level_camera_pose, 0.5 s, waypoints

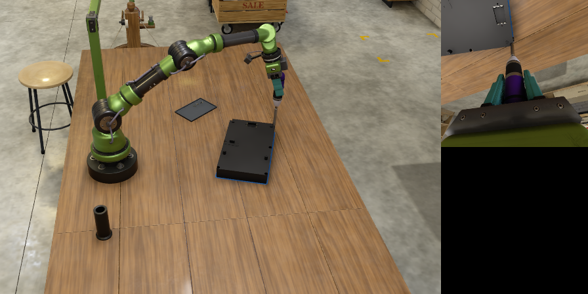R 240 944 1580, 29 96 -3, 12 0 99, 39. Camera 1902, 2 61 79, 100 -3 0
R560736645529596497512500599039

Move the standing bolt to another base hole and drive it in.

R560736645529596496512500599029
